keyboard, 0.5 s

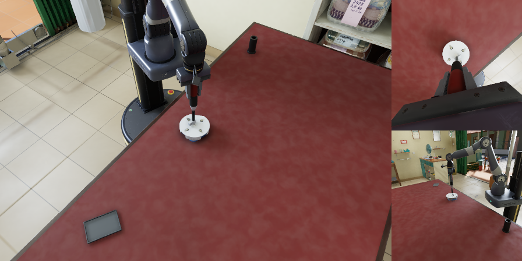R -7 749 770, 0 100 0, -92 0 -40, 31. Base. Camera 966, 0 78 62, 100 0 0

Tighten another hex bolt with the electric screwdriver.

> d26 f12 s33 x31
